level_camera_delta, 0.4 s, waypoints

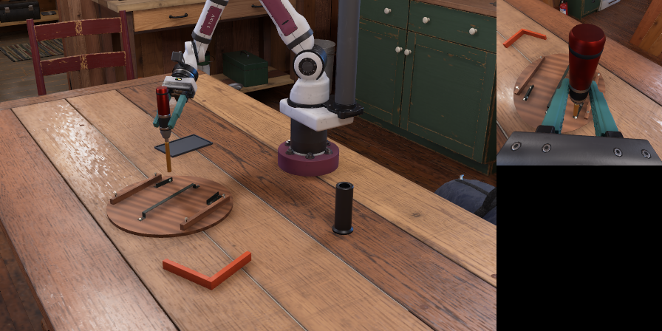R -223 574 1530, -29 54 -79, -94 1 35, 30. Camera 1509, -1 41 91, 100 2 0

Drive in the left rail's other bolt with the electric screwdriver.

R497514504500500500470
